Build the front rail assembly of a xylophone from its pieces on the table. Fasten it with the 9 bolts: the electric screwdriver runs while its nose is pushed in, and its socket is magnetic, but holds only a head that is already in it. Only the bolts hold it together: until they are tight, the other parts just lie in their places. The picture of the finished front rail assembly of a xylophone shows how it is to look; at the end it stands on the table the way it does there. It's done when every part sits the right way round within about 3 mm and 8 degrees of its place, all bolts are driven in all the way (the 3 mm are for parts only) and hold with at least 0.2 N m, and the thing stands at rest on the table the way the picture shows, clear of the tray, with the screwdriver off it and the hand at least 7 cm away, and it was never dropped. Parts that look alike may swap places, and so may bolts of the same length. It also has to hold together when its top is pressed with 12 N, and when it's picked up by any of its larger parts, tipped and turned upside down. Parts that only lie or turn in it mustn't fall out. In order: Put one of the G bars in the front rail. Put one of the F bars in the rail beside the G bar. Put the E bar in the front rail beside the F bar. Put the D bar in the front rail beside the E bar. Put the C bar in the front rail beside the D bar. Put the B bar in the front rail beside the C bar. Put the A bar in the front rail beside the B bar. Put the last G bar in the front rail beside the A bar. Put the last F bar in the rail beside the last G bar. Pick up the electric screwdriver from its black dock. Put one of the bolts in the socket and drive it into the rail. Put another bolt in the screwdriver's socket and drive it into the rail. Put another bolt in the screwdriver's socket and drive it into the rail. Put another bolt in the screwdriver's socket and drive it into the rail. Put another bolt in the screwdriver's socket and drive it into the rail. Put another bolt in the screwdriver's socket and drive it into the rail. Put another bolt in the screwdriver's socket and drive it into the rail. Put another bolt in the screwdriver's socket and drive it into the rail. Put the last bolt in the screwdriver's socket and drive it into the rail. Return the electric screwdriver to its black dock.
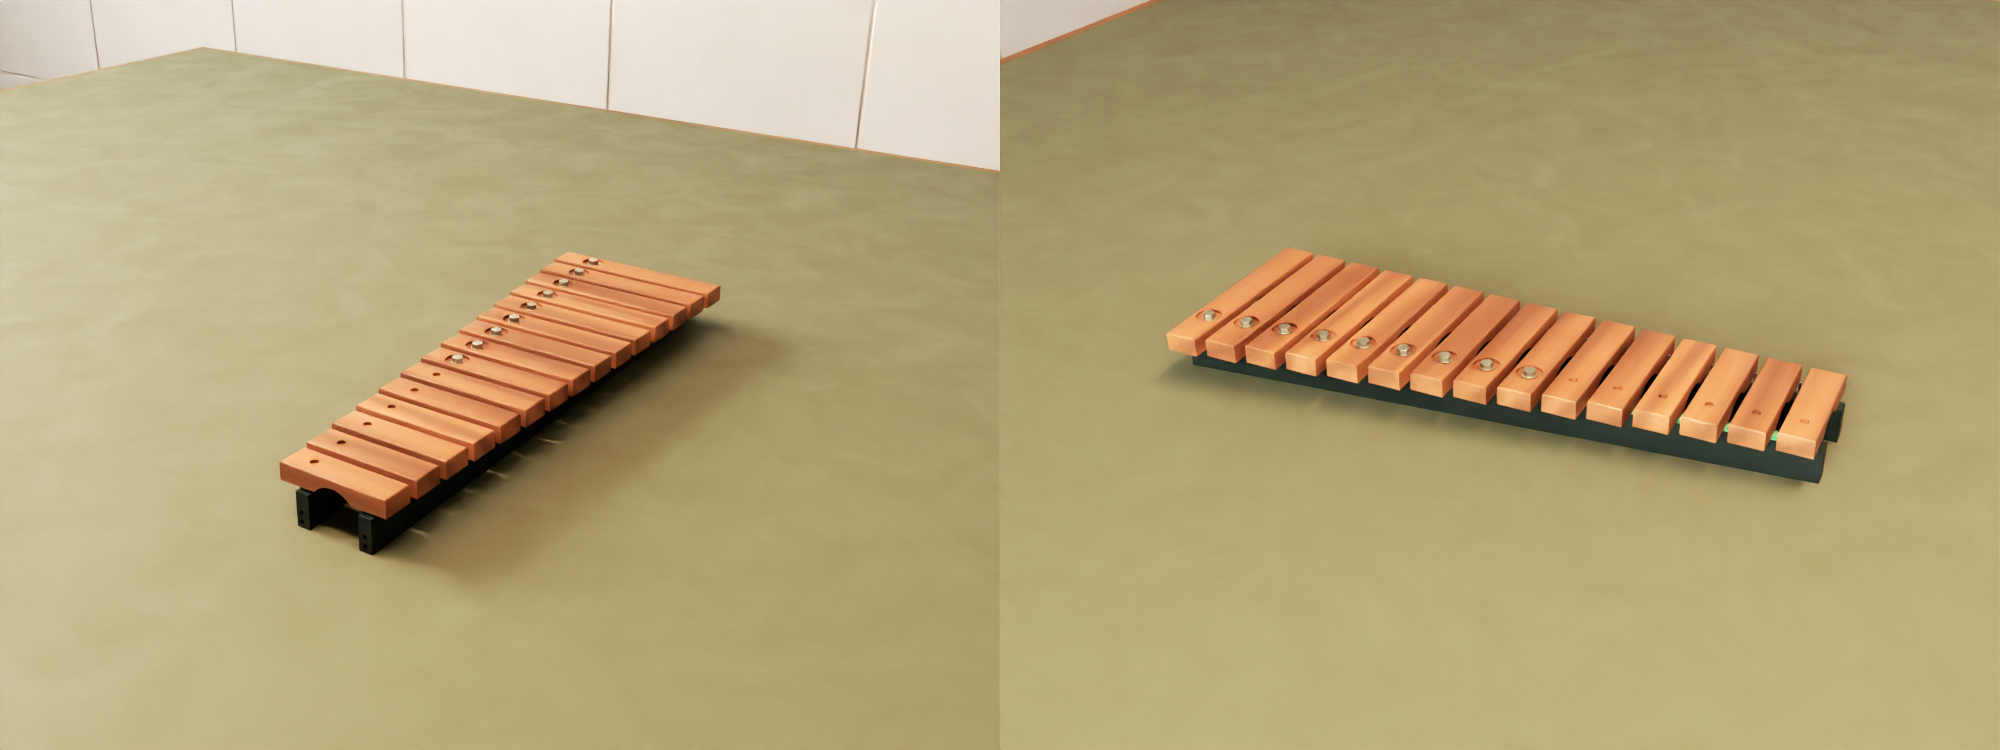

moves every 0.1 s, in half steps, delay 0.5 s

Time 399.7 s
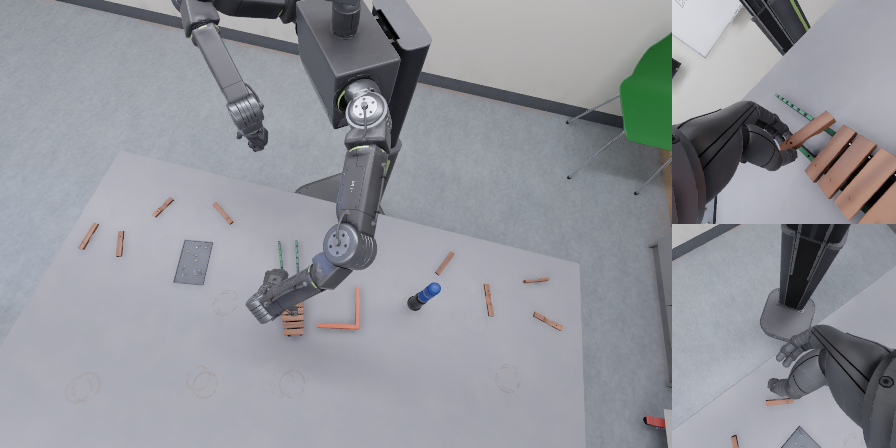C567 R446710403435573520576563517024t513521604i520558605m506558605r492534555l482533550e428632447 L473770310497600501483501401012t513471604i519447605m505447604r492464547l482465543e519680311

Li499507498m500505498
hold
hold
hold
hold
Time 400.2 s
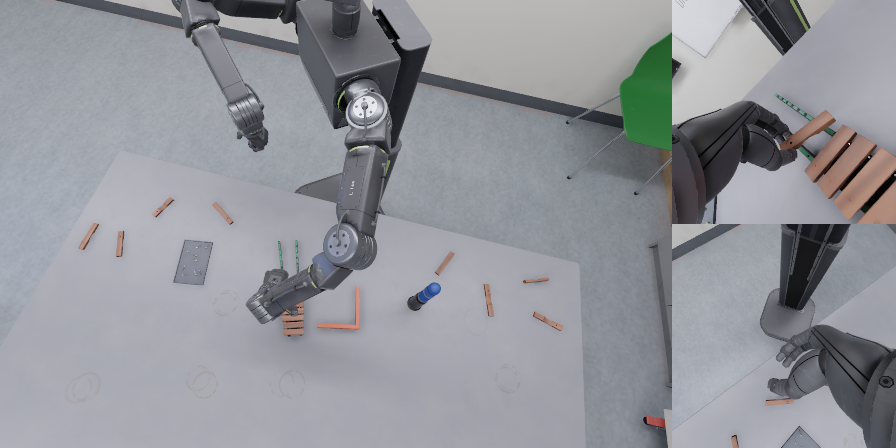C567 R447710403435573520576563517024t513521604i520558605m506558605r492534555l482533550e428632447 L473770310497600501483501401012t513471604i519447606m506447605r492464547l482465543e519680311

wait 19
Lm499505498
hold
hold
hold
L498502500500502500500
L493506498501504498500
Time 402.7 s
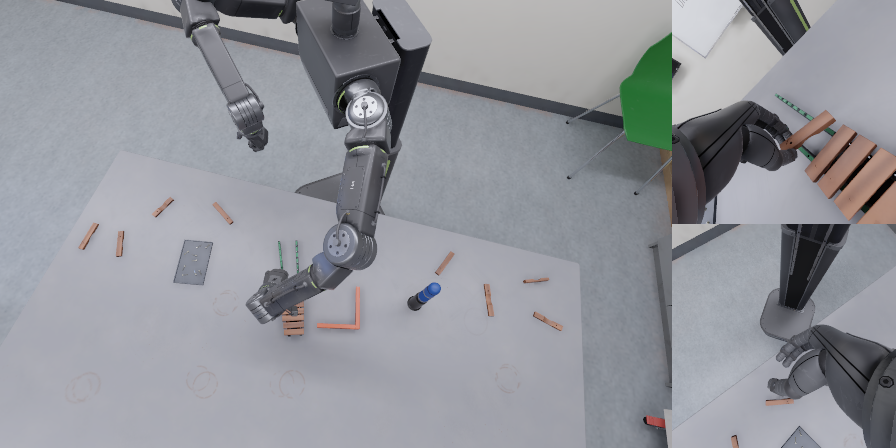C567 R447710403435573520576563517024t513521604i520558605m506558605r492534555l482533550e428632447 L473770310497600501483501401012t513471604i519447605m506447605r492464547l482465543e519680311

L493508498503506497500
L496510501
L499514502
L500520502
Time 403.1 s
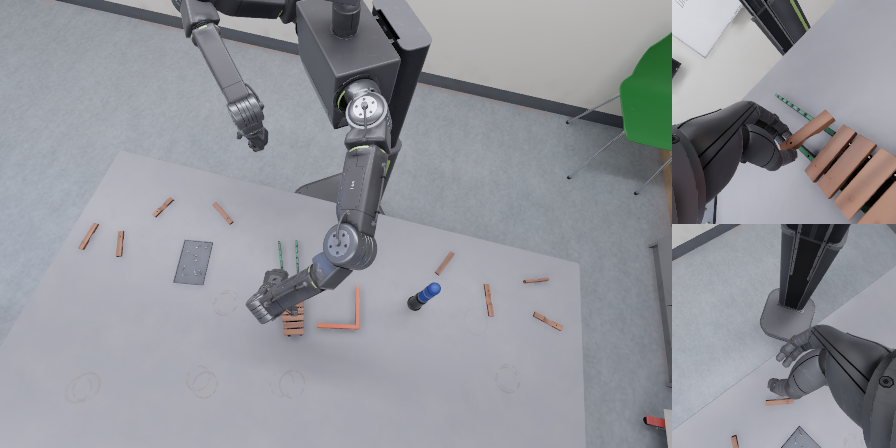C567 R447710403435573520576563517024t513521604i520558605m506558605r492534555l482533550e428632447 L473770310497600501483501401012t513471604i519447605m505447605r492464547l482465543e519680311

L507518502
L511512501
L511504501
hold
